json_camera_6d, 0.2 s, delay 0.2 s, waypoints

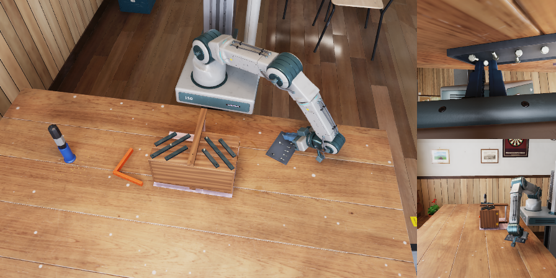R 340 -13 1466, -59 -12 80, -70 57 -43, 6. Base. Camera 1937, 0 -60 -80
{"arm": {"position": [0.340, -0.013, 1.466], "rotation": [0.403, 0.816, 0.414, -0.701, 0.566, -0.434], "gripper": 0.006}, "base": [0.000, 0.000, 0.000]}

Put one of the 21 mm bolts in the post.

{"arm": {"position": [0.341, -0.022, 1.454], "rotation": [0.410, 0.812, 0.417, -0.695, 0.573, -0.433], "gripper": 0.000}, "base": [0.000, 0.000, 0.000]}
